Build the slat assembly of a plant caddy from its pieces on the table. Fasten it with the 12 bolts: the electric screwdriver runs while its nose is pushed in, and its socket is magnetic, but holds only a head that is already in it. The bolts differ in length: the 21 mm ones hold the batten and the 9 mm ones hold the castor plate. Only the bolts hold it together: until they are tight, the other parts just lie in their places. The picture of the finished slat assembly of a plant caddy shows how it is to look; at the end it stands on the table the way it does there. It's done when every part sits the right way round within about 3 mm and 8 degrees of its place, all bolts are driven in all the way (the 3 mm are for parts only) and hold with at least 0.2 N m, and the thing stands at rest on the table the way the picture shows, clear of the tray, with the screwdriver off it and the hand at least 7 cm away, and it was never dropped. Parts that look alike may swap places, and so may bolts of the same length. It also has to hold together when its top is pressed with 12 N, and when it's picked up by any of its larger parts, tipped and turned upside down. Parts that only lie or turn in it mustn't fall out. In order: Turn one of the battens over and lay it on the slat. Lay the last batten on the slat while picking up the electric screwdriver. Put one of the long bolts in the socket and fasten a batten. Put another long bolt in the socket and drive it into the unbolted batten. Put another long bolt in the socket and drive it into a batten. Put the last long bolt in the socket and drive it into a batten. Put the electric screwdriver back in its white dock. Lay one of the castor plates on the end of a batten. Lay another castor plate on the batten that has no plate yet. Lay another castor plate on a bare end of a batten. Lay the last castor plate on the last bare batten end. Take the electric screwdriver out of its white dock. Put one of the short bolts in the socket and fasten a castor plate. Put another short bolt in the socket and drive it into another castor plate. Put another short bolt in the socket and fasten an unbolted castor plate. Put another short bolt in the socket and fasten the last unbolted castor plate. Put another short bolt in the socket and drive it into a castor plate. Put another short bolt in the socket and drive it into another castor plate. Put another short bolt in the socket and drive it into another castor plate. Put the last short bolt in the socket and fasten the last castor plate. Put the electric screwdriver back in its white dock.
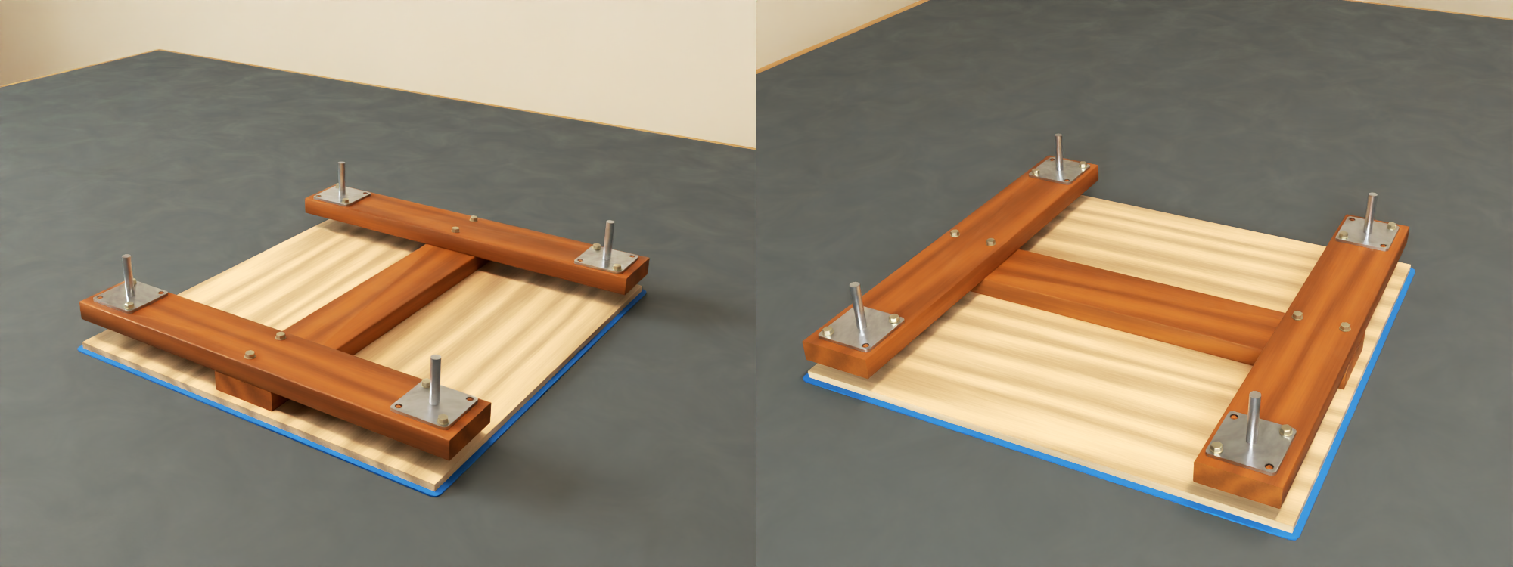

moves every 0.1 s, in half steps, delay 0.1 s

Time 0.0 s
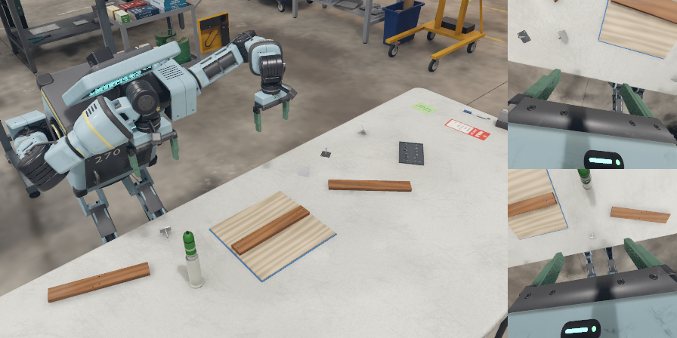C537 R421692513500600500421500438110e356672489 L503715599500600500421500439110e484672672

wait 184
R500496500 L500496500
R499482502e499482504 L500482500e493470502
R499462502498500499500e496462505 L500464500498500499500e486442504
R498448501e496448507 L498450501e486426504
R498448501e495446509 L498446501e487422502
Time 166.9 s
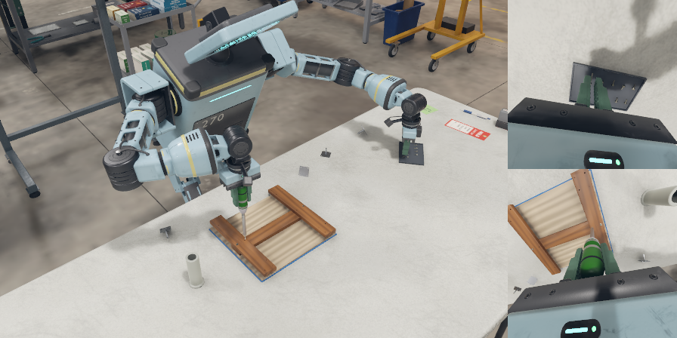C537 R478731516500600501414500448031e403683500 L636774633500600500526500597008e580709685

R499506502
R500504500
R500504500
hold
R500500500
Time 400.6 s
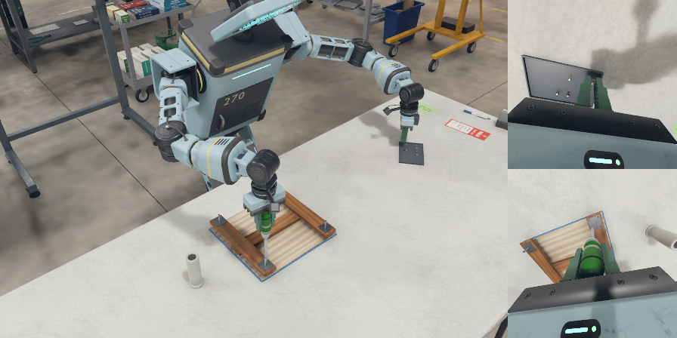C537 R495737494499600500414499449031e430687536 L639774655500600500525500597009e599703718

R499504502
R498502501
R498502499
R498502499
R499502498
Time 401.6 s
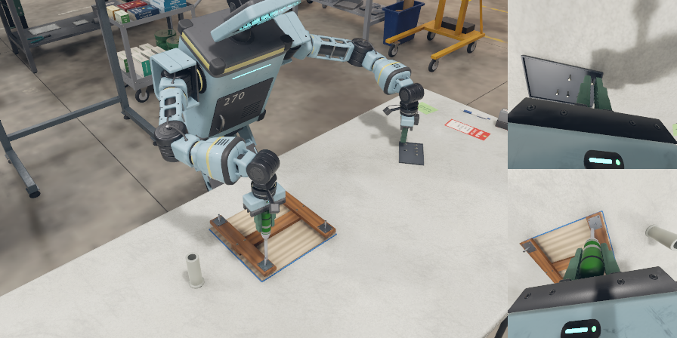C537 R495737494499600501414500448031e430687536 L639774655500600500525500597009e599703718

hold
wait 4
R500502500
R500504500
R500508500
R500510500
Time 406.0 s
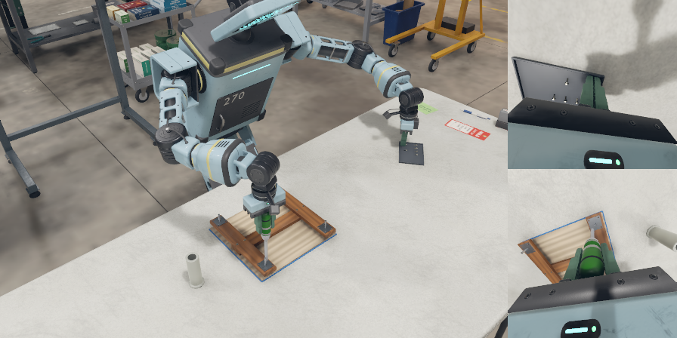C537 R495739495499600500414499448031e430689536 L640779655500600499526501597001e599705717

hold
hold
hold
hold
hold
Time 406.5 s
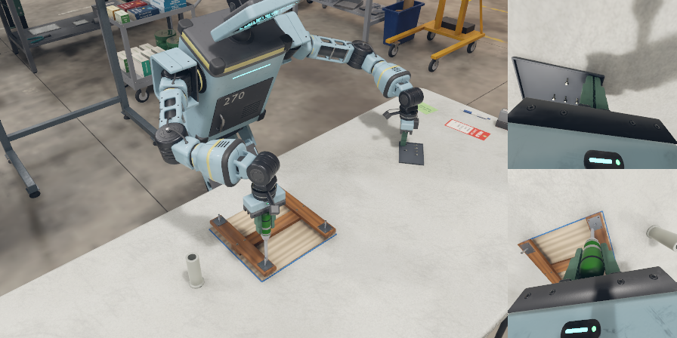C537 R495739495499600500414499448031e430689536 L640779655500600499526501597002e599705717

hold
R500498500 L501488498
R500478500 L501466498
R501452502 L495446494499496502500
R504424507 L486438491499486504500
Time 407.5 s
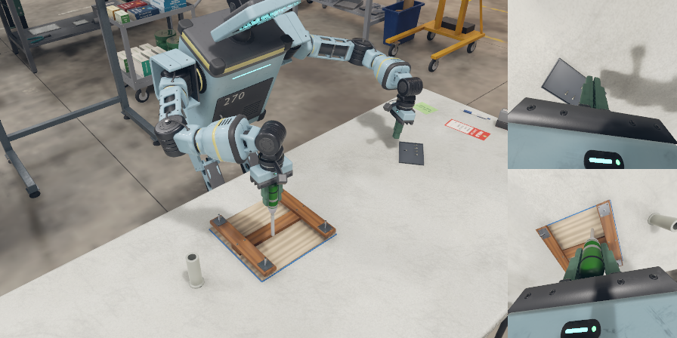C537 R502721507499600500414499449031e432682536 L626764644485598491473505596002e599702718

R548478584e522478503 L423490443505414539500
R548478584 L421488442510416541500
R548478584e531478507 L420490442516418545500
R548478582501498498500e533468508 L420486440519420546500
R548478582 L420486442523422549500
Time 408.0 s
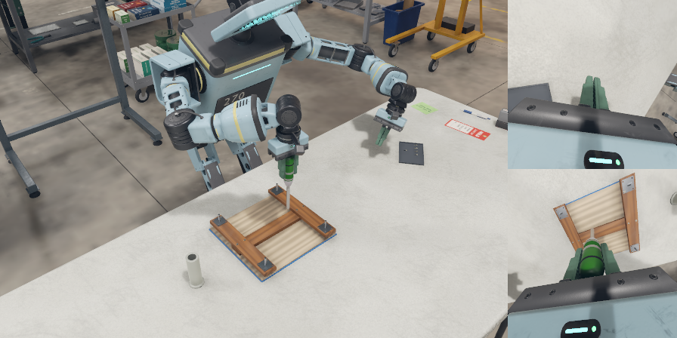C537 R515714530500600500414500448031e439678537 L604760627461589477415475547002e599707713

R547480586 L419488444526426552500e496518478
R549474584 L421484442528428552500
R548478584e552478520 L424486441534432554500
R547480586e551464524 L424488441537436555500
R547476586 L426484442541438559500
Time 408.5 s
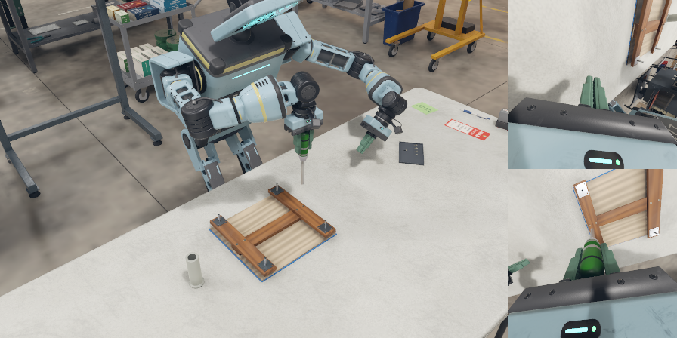C537 R527709553500600500415500448031e451671541 L583756611440572465432431476002e598712706

R548476584 L423484443543442559500
R546478583 L423486443546446562500
R544478581 L426484442548450563500
R535492563 L426482442551454564500e488522463
R519512533 L425480444553458565500
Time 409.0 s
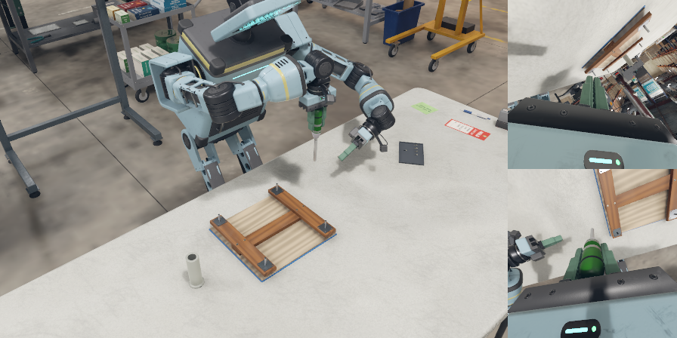C537 R540703576500600500415500448031e467664550 L562752594425549456501433425002e595720697

R507520511 L425482444553464565500
L427482444553470565500
L439484452548476556500
L452488464536484545500
L470494480523490528500e491508483
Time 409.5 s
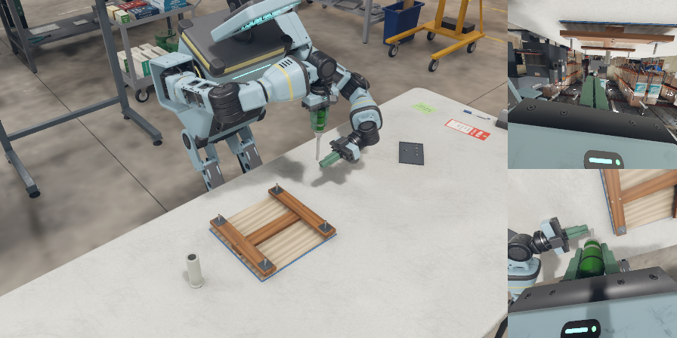C537 R541706579500600500415500448031e470666552 L544747580417525451548489413002e590727685

L488498492509496511500
hold
L500500500500500500500
L502500501
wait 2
R499502498500494500500
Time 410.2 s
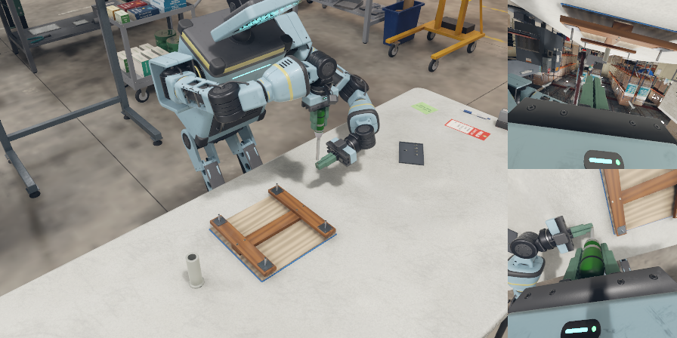C537 R541706579500600500415500448031e470665552 L541747578416521450551500414002e589728683

R499508496500480500500
R499512498500470500500
R500512500500466500500
R500508500500466500500
R500506500500466500500
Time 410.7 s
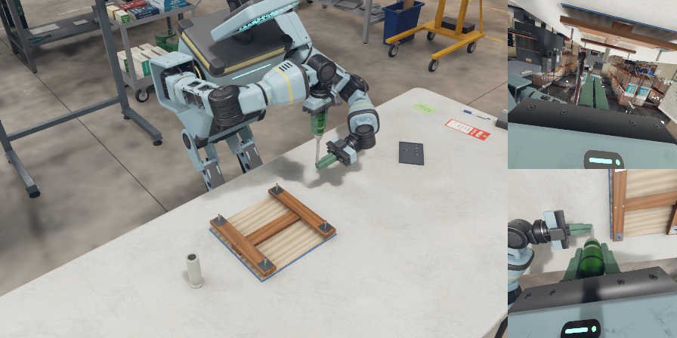C537 R541709578500600500429500430031e470667552 L541747578416521450551500414002e589728683

R500504500500466500500
R500504500500466500500
R500504500500474500500
R500504500500488500500
hold
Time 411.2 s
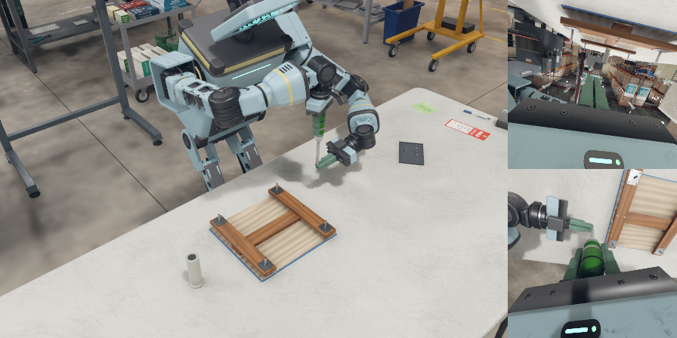C537 R541710578500600500451500413031e470669552 L541747578416521450551500414002e589728683

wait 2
R499502502
hold
R501502502500510500500
R502502501500540500500
R500502500500568500500
R500502500500580500500
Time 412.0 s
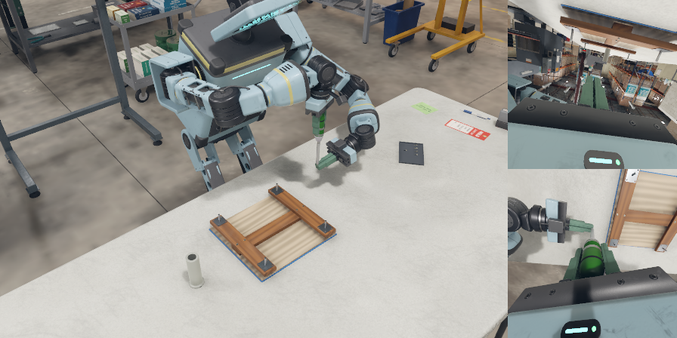C537 R542710578500600500441500420031e470669552 L541747578416521450551500414002e589728683

R498500499500582500500
R498500499500580500500
R500502500500580500500
R500500500500580500500
R500500500500580500500
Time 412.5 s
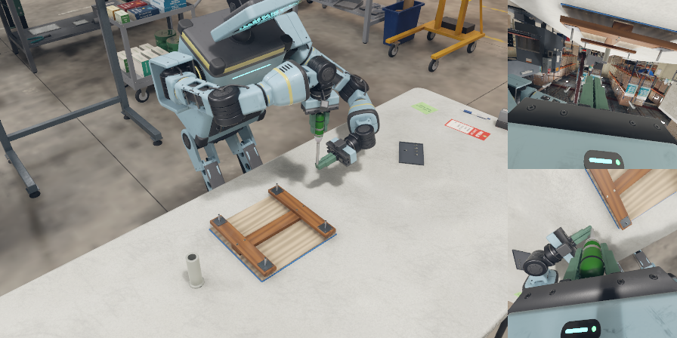C537 R541710578500600500402500482031e470668552 L541747578416521450551500414001e589728683

R498500499500574500500
R498502499500546500500
R500502500500512500500
R500500500500482500500
R499500502500466500500
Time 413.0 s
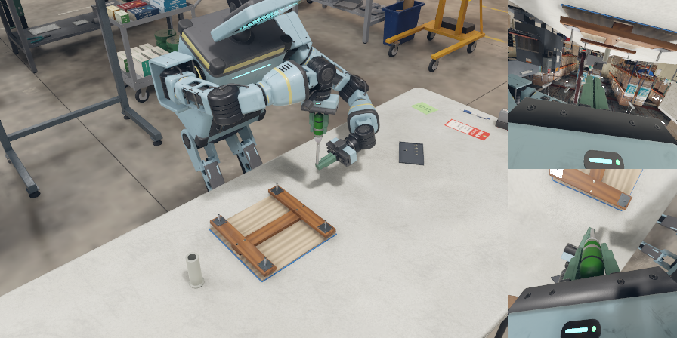C537 R541710578500600500405500532031e470667552 L541747578416521450551500414001e589728683

R499500502500476500500
hold
R500500500499498502500
hold
hold
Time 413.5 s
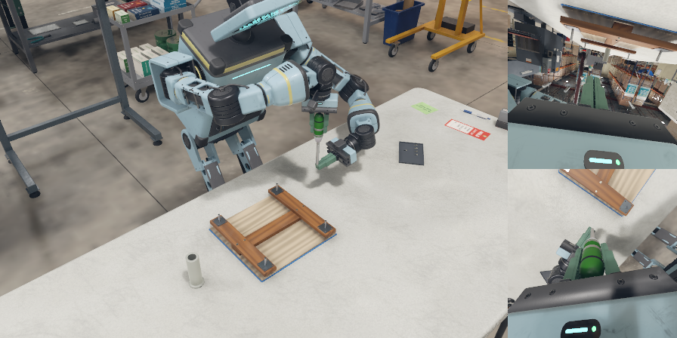C537 R541710578500600500401500516031e470667552 L541747578416521450551500414001e589728683

R500500500500500500500e504524499
hold
hold
R498500499
L500500500500500500514
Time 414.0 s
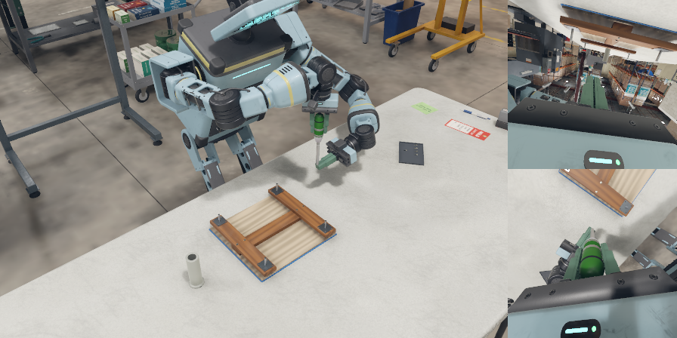C537 R541710578500600500401500516031e471670552 L541747578416521450551500414001e589728683

L500498500500500500507
hold
hold
hold
R499488502
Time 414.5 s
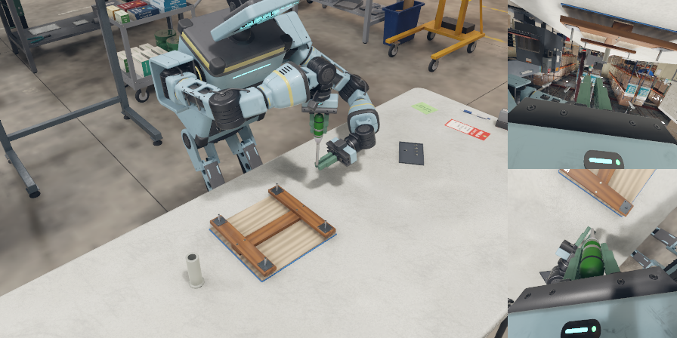C537 R541711578500600500401500516031e470670552 L541746578416521450551500414009e589728683

R499474502e501476504
R501474502 L500504500
hold
hold
hold
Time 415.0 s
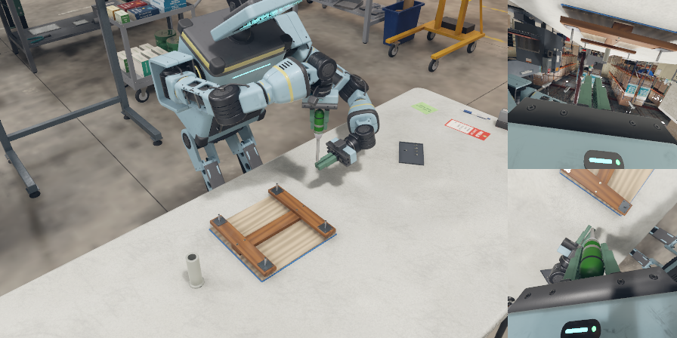C537 R541707578500600500401500516031e471667552 L541747578416521450551500414005e589728683

hold
hold
R498498499 L499498502500500500504
R492496500500496500500 L514496509
R479494502500488500500 L532494518
R456506505500474500500 L551494530490504491500
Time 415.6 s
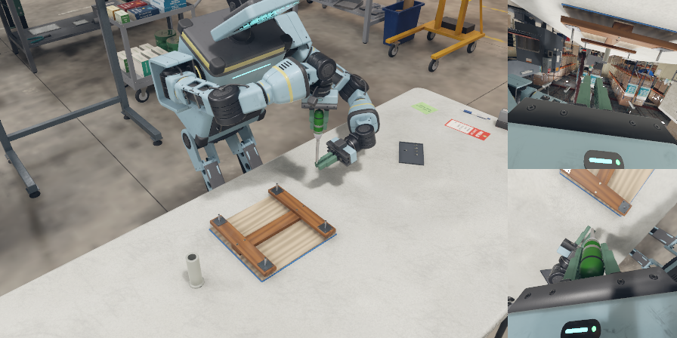C537 R541707578500600500401500515031e470667552 L542746578416521450551500414009e589727683

R433524509502460501500 L567496541480508477500
R417536510502452501500 L574506546465514458500
R411538510500450500500 L576514546451524441500e522472536
R411538510499448502500e434524469 L577518549445532433500
R414540509501448502500 L577518549446536431500
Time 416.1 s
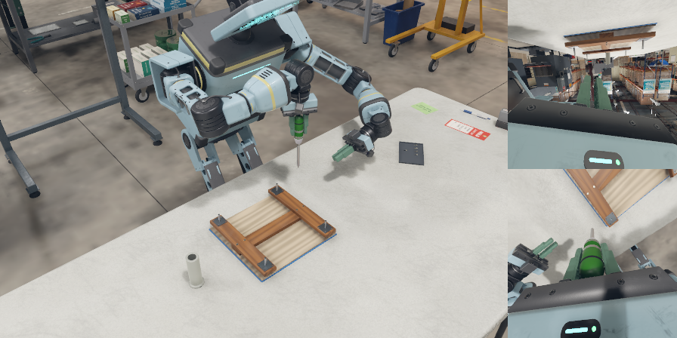C537 R522714580501600500402501478031e456673543 L560747590419534452536464414009e594722693

R433550507502460501500 L578518547447540434500
R456568505501476502500 L577524549451546435500
R480564504499488502500 L579520549453552435500
R494552500 L577518549456556438500
R498530499 L577518549458560439500
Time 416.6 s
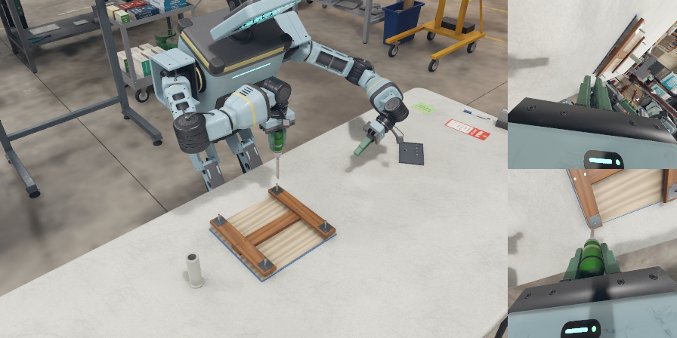C537 R507729582500600500414500449031e444682538 L582752604432561459467425443009e597716700

R500512500 L579516549462562440500
L580516552465566443500
L578518551468570446500e510478516
Re499494498 L581518550472574448500
L581516550476578449500
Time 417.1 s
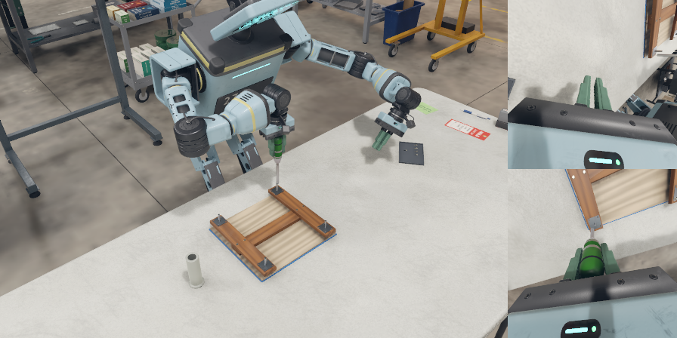C537 R507733582500600500414500449031e444685538 L603757618450581470414450507009e599710705

R500496500 L581514550480580450500
L578518551485582454500
L581516550488584457500
L581514550494586458500
L581514550497588461500
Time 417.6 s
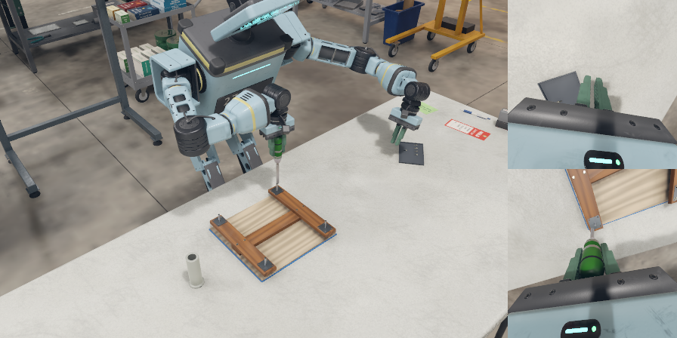C537 R507733582500600500414500449031e444684538 L625762632474595484434494575009e600706707

L581514550502588465500
L573520548505580470500e503488503
L563528540508568475500
L540540525507544483500
L516548509502518492500
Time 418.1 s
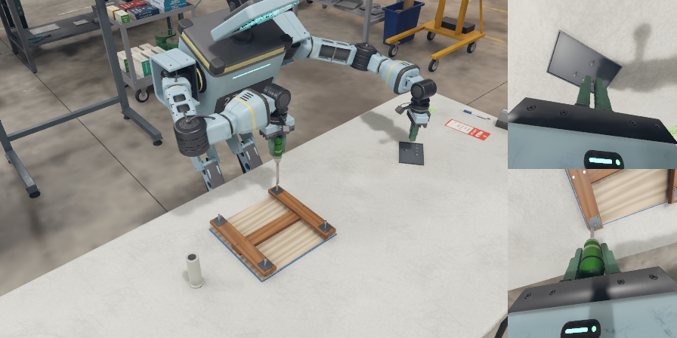C537 R507733582500600500414500449031e444684538 L646767646497600499505502600009e601704707

L502538501
L498516499500500500500
hold
hold
hold
hold
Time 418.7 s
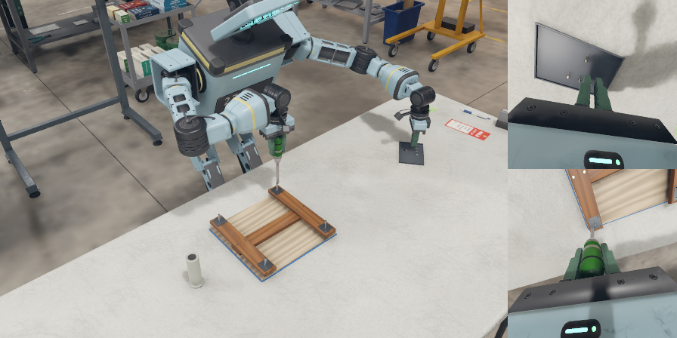C537 R507733582500600500414500449031e444684538 L648774647500600500513500599009e600706706

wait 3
R499502502
R499508504
R499512504
R499508502
R500506500
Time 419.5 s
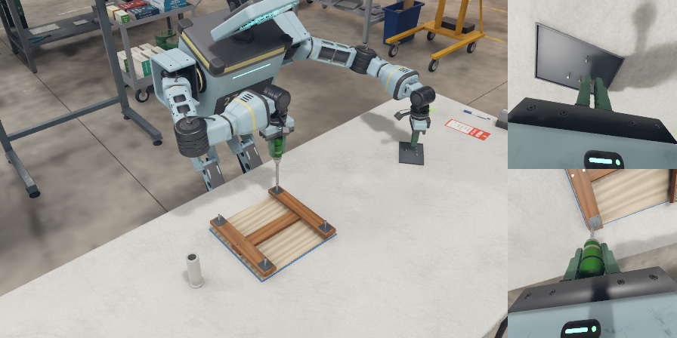C537 R507735582499600500414500449031e444685538 L648774647500600500513500599009e600706706

R500504500
R500502500
R500502500
hold
hold
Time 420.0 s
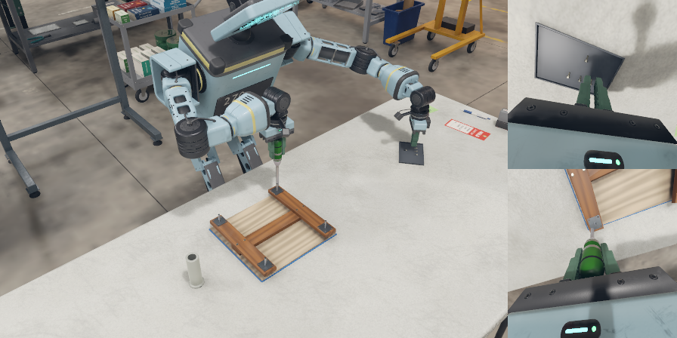C537 R507736582500600500414500449031e444686538 L648774647500600500513500599009e600706706

hold
hold
Re499526502
hold
R500502500
hold
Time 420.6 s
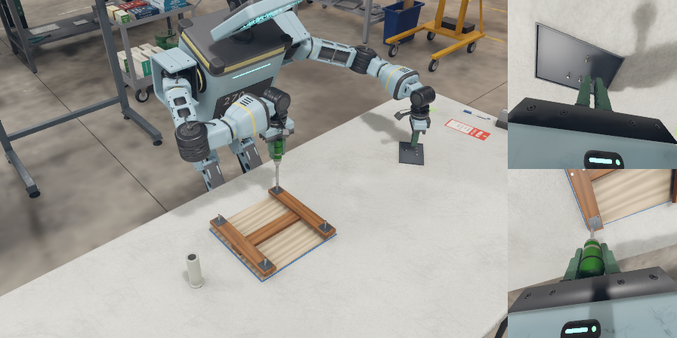C537 R507736582500600500414500449031e444690539 L648774647500600500513500599009e600706706

R502502501
R502502501
R499502502
hold
R498502501
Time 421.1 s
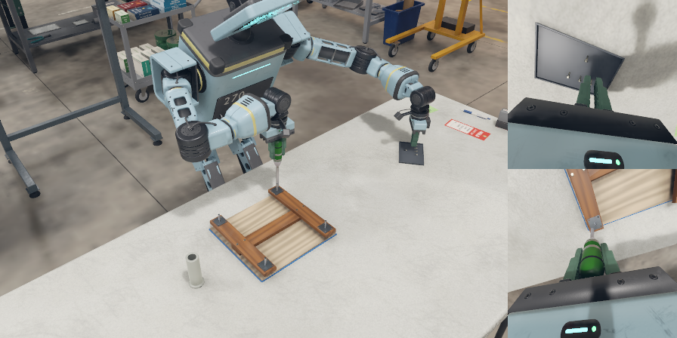C537 R507737582499600500414499449031e444690539 L648774647500600500513500599009e600706706

hold
R498502499
R499502498
hold
R501500498
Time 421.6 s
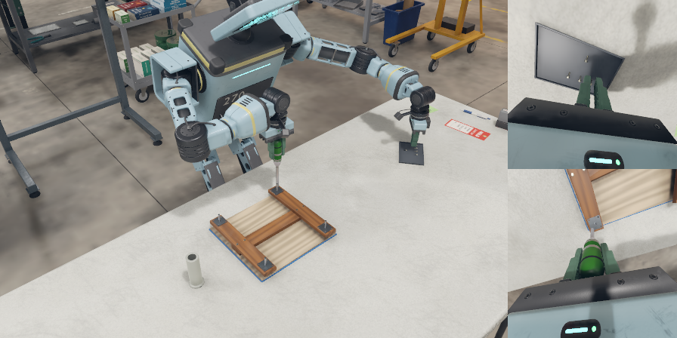C537 R507737582500600500414500449031e444690539 L648774647500600500513500599009e600706706

hold
hold
R500502500
hold
hold
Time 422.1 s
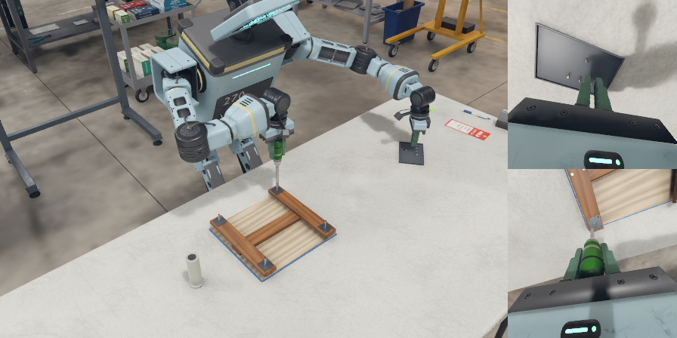C537 R507737582500600500414500449031e444690539 L648774647500600500513500599009e600706706

hold
hold
hold
hold
R500504500
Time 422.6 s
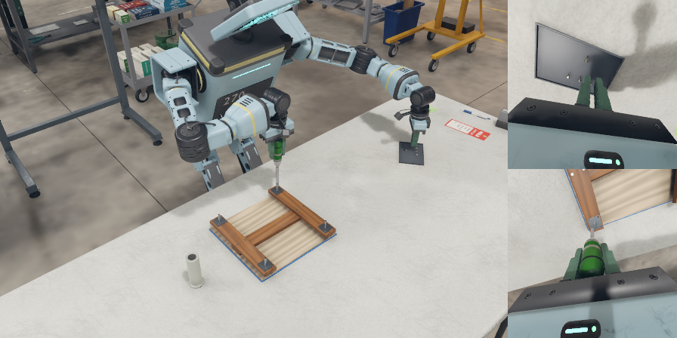C537 R507737582500600500414500449031e444690539 L648774647500600500513500599009e600706706

R500506500
R500508500
hold
R500506500
R500508500
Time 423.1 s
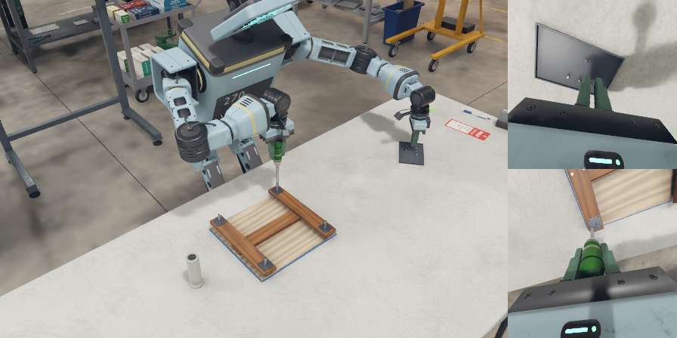C537 R507737582500600500414500449031e444690539 L648774647500600500513500599009e600706706

hold
hold
hold
hold
Re500550506
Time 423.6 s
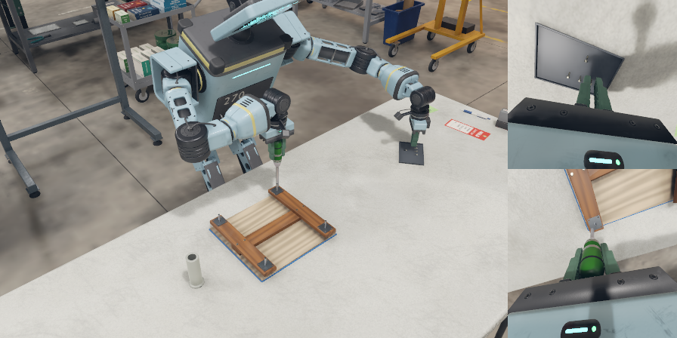C537 R507737582500600500414500449031e444690539 L648774647500600500513500599009e600706706

hold
R500508500
hold
R500508500 L502504501500502500500
L502508501500504500500
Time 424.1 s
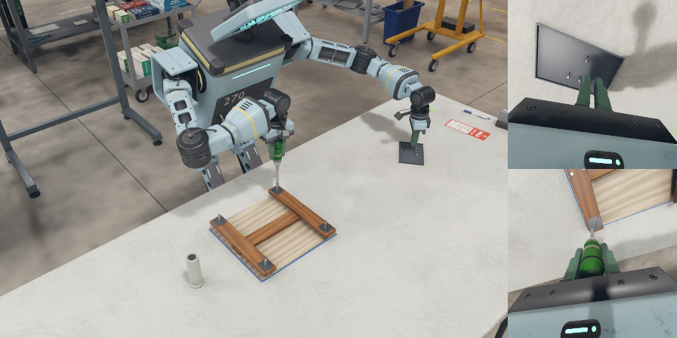C537 R507738582500600500414500449031e444696540 L648774647500600500513500599009e600706706

R500508500 L502512499500506500500
L502512499500506500500
L502510501500506500500
R500508500 L502510501
L502512501
